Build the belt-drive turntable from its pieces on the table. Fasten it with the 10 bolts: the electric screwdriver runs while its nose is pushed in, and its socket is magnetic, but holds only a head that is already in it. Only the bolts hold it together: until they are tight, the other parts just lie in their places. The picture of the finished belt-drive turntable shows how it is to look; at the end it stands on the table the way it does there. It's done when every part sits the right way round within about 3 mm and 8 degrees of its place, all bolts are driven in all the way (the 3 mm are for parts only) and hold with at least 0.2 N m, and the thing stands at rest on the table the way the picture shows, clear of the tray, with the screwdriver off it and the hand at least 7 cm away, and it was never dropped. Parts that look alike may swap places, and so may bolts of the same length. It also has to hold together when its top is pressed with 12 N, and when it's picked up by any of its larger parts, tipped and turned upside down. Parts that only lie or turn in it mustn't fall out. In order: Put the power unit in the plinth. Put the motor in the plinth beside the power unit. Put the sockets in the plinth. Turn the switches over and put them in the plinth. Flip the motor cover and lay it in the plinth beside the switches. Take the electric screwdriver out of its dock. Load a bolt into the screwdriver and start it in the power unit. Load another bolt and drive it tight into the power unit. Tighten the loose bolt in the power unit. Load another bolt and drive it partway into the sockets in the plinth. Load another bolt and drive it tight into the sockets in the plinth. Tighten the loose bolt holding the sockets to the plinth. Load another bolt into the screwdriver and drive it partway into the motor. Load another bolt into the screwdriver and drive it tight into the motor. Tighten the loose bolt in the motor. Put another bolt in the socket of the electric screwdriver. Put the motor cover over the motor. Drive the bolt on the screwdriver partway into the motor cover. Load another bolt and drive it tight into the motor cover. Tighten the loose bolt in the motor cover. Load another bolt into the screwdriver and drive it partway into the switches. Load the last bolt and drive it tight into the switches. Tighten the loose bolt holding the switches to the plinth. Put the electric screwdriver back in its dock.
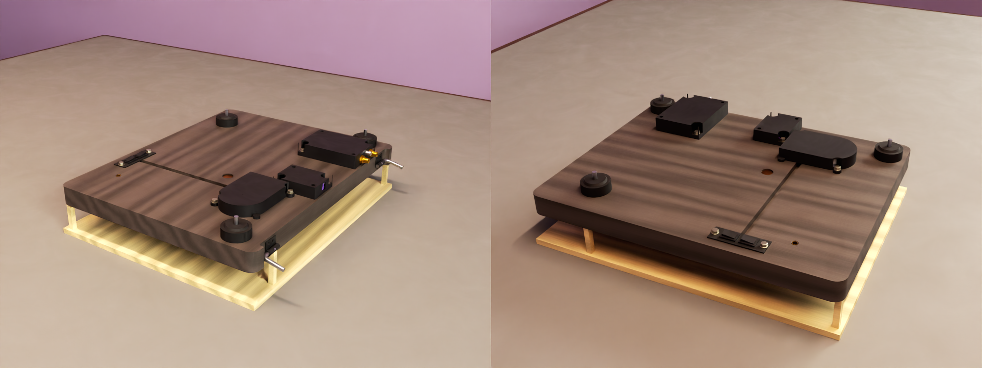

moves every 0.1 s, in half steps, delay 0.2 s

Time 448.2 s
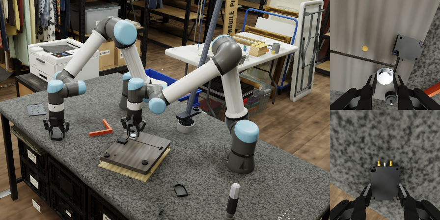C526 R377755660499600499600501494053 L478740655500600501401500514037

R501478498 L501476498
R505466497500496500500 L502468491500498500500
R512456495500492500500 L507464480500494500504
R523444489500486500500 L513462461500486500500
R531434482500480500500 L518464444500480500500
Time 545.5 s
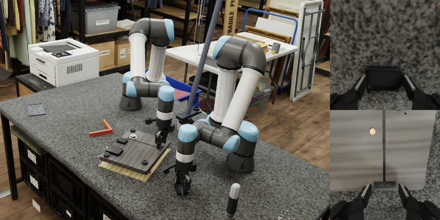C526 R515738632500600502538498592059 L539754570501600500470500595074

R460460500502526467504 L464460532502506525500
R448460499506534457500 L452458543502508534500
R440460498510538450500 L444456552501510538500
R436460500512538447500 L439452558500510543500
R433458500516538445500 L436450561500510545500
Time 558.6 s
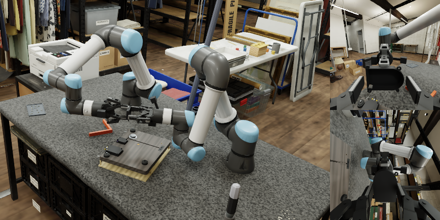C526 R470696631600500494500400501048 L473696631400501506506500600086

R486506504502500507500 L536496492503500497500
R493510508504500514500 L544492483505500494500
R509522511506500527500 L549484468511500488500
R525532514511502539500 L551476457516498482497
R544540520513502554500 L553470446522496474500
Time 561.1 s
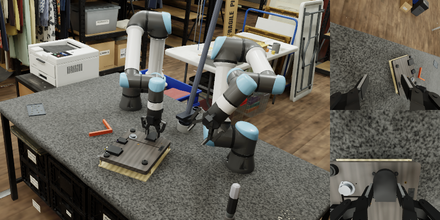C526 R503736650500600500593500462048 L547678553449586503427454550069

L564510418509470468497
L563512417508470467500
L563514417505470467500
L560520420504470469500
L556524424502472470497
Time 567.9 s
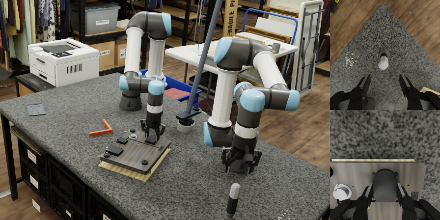C526 R503740649500600500593500462048 L580686513500600500400500498063

hold
hold
hold
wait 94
L500504500500500500497
L501510498500498500500
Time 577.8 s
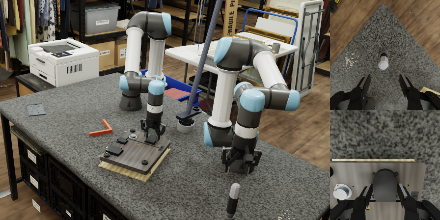C526 R503740649500600500593500462055 L580686513500600500400500498063

L501522496500496500493
L502538491500494500500
L505550491500494500496
L507558492499494502500
L505560497499494502500
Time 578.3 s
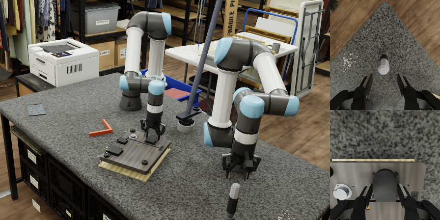C526 R503740649500600500593500462055 L580692511500600500400500494051

L503558500
L500550500
L497542500500500500500
L497530500
L499516502
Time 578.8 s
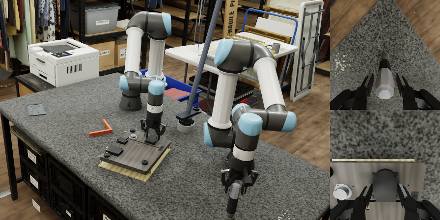C526 R503740649500600500593500462055 L581708511500600501400500491051

L502508501
hold
hold
L500500500500500500460
L500500500500500500460
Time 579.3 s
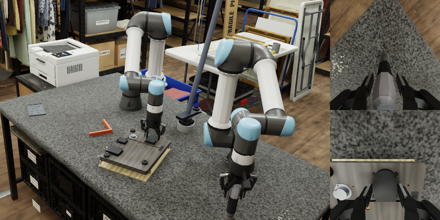C526 R503740649500600500593500462055 L581711511500600500400500491051

L500500500500500500460
L497502500500500500490
L498502499500500500490
L498502499500500503490
hold
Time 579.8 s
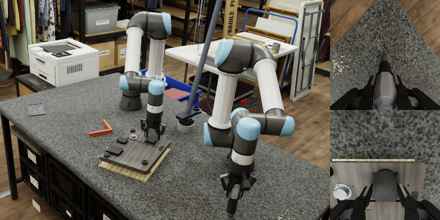C526 R503740649500600500593500462055 L581711511500600500400500491033

L499502502499500502500
hold
hold
L498502499
hold
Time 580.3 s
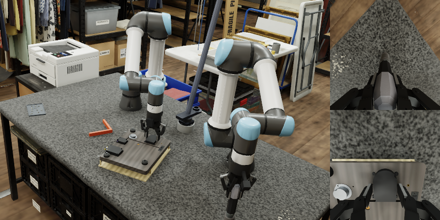C526 R503740649500600500593500462055 L581711511500600500400500491033

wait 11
R500498500
R500494500
R500486500
R500480500
R495476503
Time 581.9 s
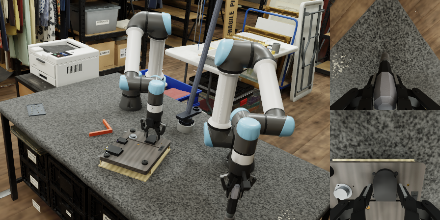C526 R503739649500600500593500462055 L581711511500600500400500491033

R486472507500502500500
R471474512501504498500
R455484521501506498500
R437492530501506498500
R420496539503508497500
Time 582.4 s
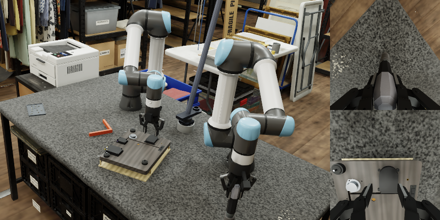C526 R500733650500600500592500461055 L581711511500600500400500491033

R413500541503510497500
R409502540503510497500
R409504540501510498500
R409502540503512500500
R409500540504512498500
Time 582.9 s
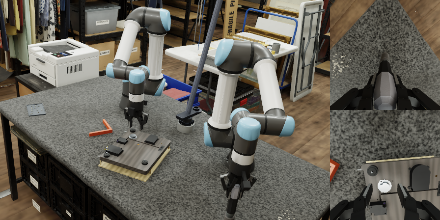C526 R480732660503600501589498455055 L581711511500600500400500491032

R409502540504510498503
R411502541503510500503
R411502544503510500500
R411502544504510498496
R409506546504510498500
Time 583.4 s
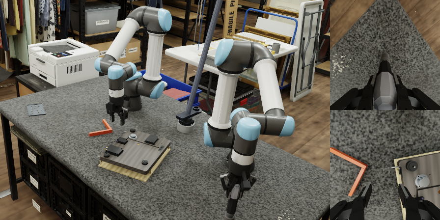C526 R452732672506600502583496445057 L581711511500600500400500491032

R406506543503510500500
R408504541504510498500
R409502540504510498500
R409502540504512498500
R410502538506512500503
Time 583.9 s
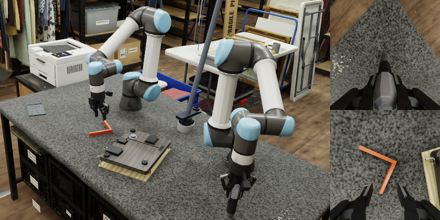C526 R427733684509600503577495437053 L581711511500600500400500491032

R410502538504510501503
R410502538503510500495
R409500540504510498500
R409502540504510498500
R406502540504510498500
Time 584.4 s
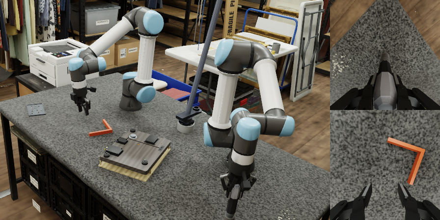C526 R405734694511599505571495430056 L581711511500600500400500491032

R408504541504510498500
R409504540504510498500
R409504540504510498500
R411504541504510498500
R412504540503510500500
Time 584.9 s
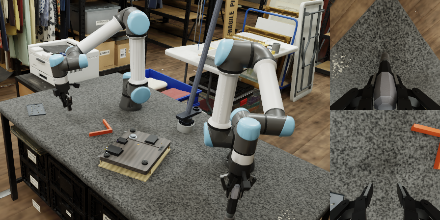C526 R380734705515599507564496423052 L581711511500600500400500491032

R412504540503510500503
R411504541506510500500
R411502541506510500500
R409500540504510498496
R409498540504510498495
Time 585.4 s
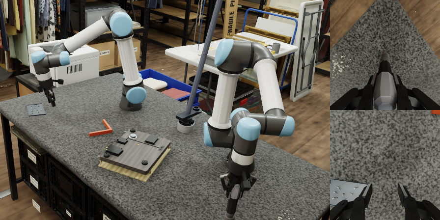C526 R352735718518598508555497416055 L581711511500600500400500491032

R409500543504510498500
R411500544503510500500
R418502539503510500500
R431502530503508500500
R447502520503504500500
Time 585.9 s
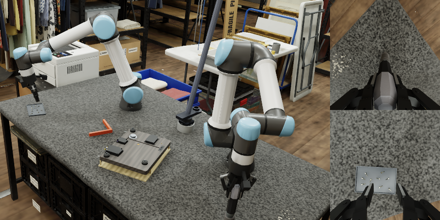C526 R330735728521597510547499412050 L581711511500600500400500491032

R467502513501504498500
R483500507
R495500503
hold
hold
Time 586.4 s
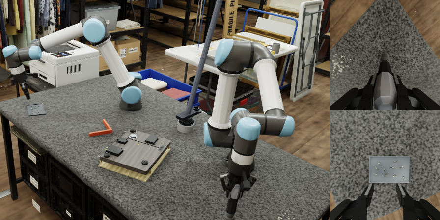C526 R314735735523597510541500409050 L581711511500600500400500491032

hold
hold
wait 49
R500500500502500501496 L500500500
R504504495502508504500 L498494499
R511508494502520507487 L498486499
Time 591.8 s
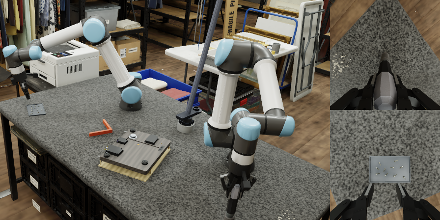C526 R314735735522597510542500409050 L581711511500600500400500491033

R521514489504538514500 L498470499
R529520483504554520487 L500452500
R537524479503566524500 L502438501
R540526482502572525491 L500432503
R538526481499570523500 L497430503
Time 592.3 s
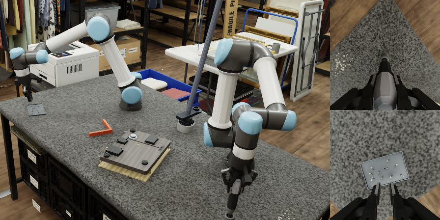C526 R319738732515599508515505401020 L581705511499600500400499491032

R536526481496562520500 L493430505500502500500
R526518486497546516497 L487438512500506500500
R515512492498530509500 L479448524500512500500
R507508495499516504500 L470462540500520500500
L461476554500524500500
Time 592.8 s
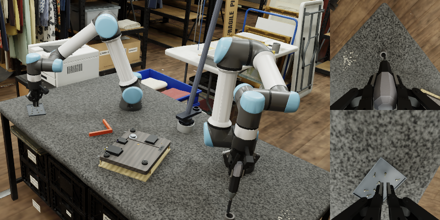C526 R329745727497600502453500412007 L579686513499600500400499494032

L450482566500530500500
L442486575501534498500
L440488580500536500500
R502500501 L441490579502536501500
L439490579502534501500
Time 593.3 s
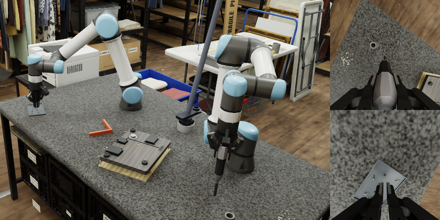C526 R329746727496600501449499414007 L565681530500600500402500522032

L437492581500534500500
L440490578500536500500
L440486578502536501500
L440486578502534501500
L436488579502536501500
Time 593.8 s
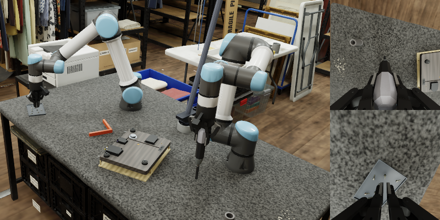C526 R329746727496600501450499414007 L549679552501600500415501553032

L436490579502536501500
L437490581502536501500
L437490581500536500500
L437492578500534500500
L436492579502536501500
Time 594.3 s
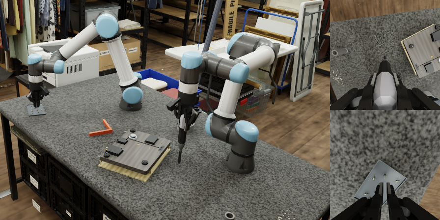C526 R329746727496600501450499414007 L531676575501600500438501579032

L439490579502536501500
L438490576502534501500
L437490575502536501500
L437490575502536501500
L437490578502536501500
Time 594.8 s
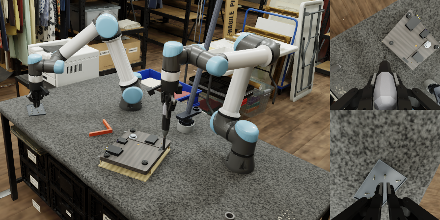C526 R329746727496600501450499414007 L514674596501600499468501595032

L437490578502536501500
L436492576502534501500
L436494579502534501500
L439494579502536501500
L440494578502536501500
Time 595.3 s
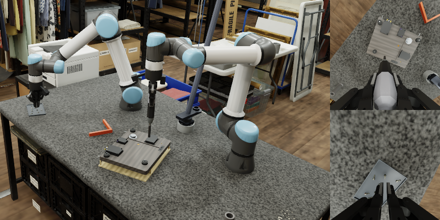C526 R329746727496600501450499414007 L498672616501600499499501600032

L441492573502534501500
L445492566502530501500
L455492554502524501500
L468494536502516501500
L477494523502512501500
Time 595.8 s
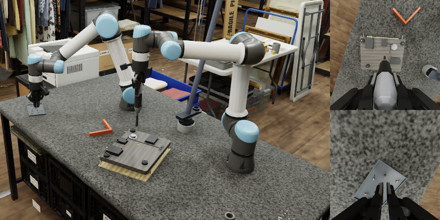C526 R329746727496600501450499414007 L482671636501600499531500595032

L488496511
hold
hold
hold
hold
hold
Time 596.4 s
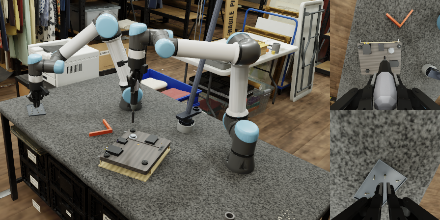C526 R329746727496600501450499414007 L477670642500600500540500592032

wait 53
R500508500500502500500
R498518499
R497528500500504500500
R497532503500506500500
R497528503500506500500
R499518502
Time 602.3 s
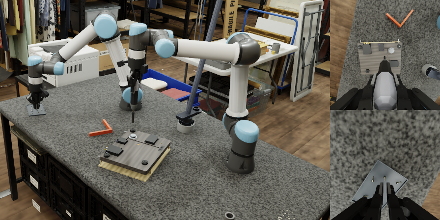C526 R329749727496600501448499415007 L477670642500600500540500592032

R500510500500502500500
R500506500
R500504500
R500504500
R502504501
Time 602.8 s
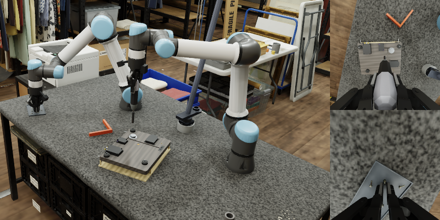C526 R329754727497600502445499416007 L477670642500600500540500592032

R502506501
hold
R501506498500500500495
hold
hold
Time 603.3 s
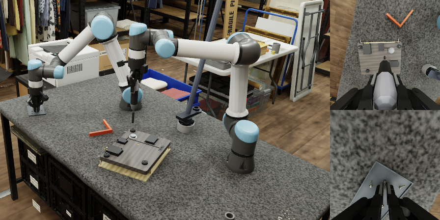C526 R329754727496600501445499416007 L477670642500600500540500592032

R500506500
hold
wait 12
R502504501 L500496500500492500500
R502500501 L500496500500482500500
R502494501 L500498500500470500500
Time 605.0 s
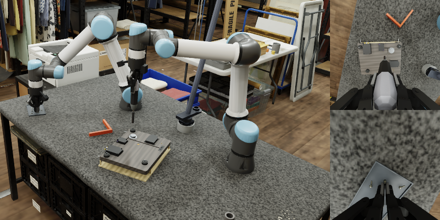C526 R329754727497600501445499416002 L477670642500600500540500592032

R501488498 L499498502500458500500
R508482494500500497500 L499498502500444500500
R518480489498498496500 L500498500500434500500
R533482481497498492500 L500498500500432500500
R549484471496496486500 L500496500500430500500
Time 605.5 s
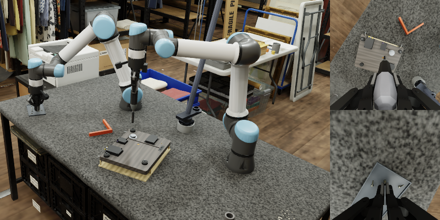C526 R330751727497600501445500416002 L477670642500600500500500600033

R563486462496496480500 L500496500500428500500
R575488454496494478500 L500498500500428500500
R583488451494494476500 L500498500500428500500
R587490449493494475500 L500498500500430500500
R589488447491494474500 L502498501500432500500
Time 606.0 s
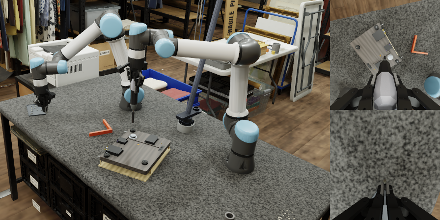C526 R347748717512599498449504414002 L477670643500600500437500578033

R587488449491494474500 L502498501500438500500
R586488451491496476500 L501498498500452500500
R588490452491496476500 L501500498500464500500
R587490449490494475500 L500500500500478500500
R584490446490494475500 L500500500500490500500
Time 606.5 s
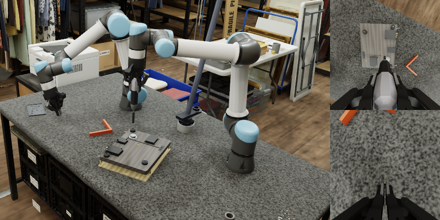C526 R371745703534594492455509411002 L477670642500600499405500532032

R583488448491496474500 L500500500500496500500
R583488451490496475500 L500502500
R585486449490496475500
R584486446490496475500 L500500500
R586486445490496475500 L500500500
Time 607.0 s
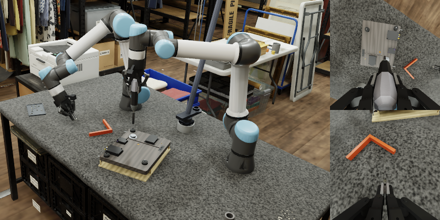C526 R395742689554583487462510408002 L477671643500600499403500524032

R587486446489496477500 L500500500
R586486448487496475500 L500500500
R586488451487496475500
R585488452490498475500
R585486452490498475500
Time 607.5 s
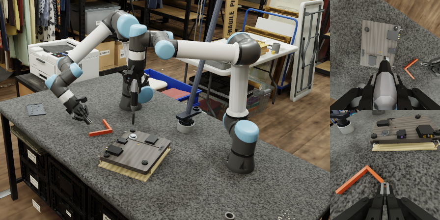C526 R419738674572568483469509405002 L477672643500600499403500524032

R585486452487498475500
R583486451487498475500
R582486449489498477500
R585486449489498477500
R586486451486500477500
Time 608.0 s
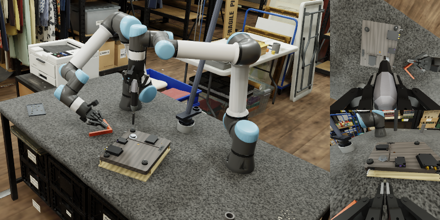C526 R440735663584551480473506404002 L477672643500600499403500524032

R586486451486500477500
R576490455489500479500
R567492460492500482500
R553494470493500486500
R542496476495500490500
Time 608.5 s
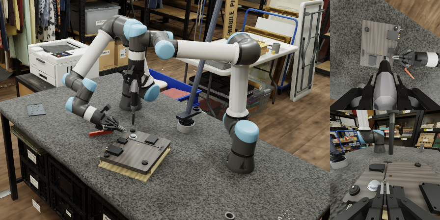C526 R465731648593529478476500403002 L477672643500600499403500524032

R526498486497502495500
R517498493
R508500497
R504500495
hold
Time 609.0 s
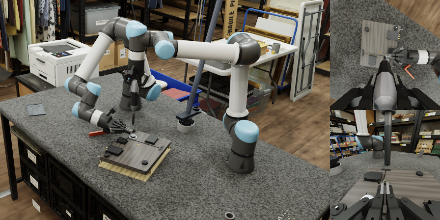C526 R474730644595523477476499403002 L477672643500600499403500524032

R500500500
hold
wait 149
L499506502
L498520506
L496528507
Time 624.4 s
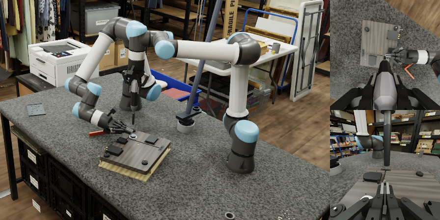C526 R474730644595523476476499403002 L477672643500600499403500524032

L497524503
L500518500
L500514500
L500506500
L500502500
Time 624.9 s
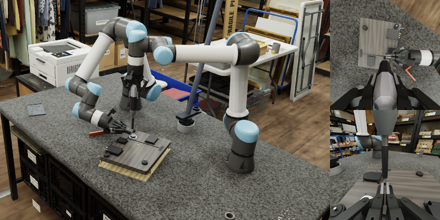C526 R474730644595523476476499403002 L477679644500600499403500524032

L500500500
L500502500
hold
L500500500
L503500500
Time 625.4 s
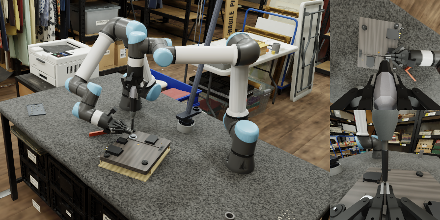C526 R474730644595523476476499403002 L476680644500600499403500524032

hold
L501498498
L498498496
R500498500 L497498497
L496498502
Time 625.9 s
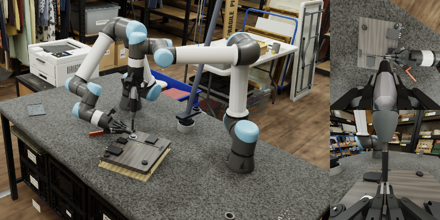C526 R474730644595523476476499403002 L477681643500600500403500524032

L498498506
L500500506
L503500503
L504498498
hold
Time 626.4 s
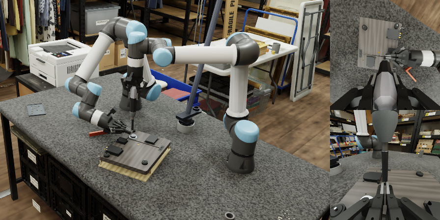C526 R474730644595523477476499403002 L476681644500600499403501524032

L497498497
hold
L497500500
L500500503
hold
